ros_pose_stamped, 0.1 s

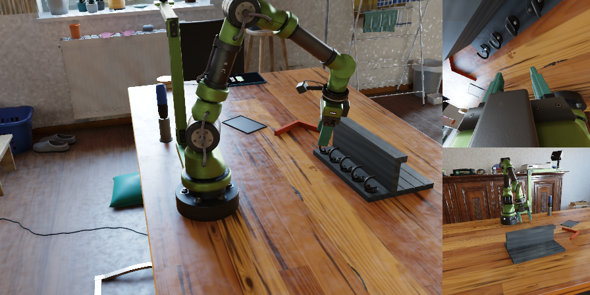R 350 52 896, -7 26 -96, -36 -91 -22, 58. Camera -171 -1057 1447, 18 88 -44, 97 -22 -4
pose: {position: {x: 0.3501, y: 0.0522, z: 0.8960}, orientation: {x: -0.975, y: 0.178, z: 0.058, w: 0.122}}
gripper: {position: 0.0583}

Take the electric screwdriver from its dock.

pose: {position: {x: 0.3209, y: 0.0949, z: 0.9080}, orientation: {x: -0.991, y: 0.017, z: 0.062, w: 0.121}}
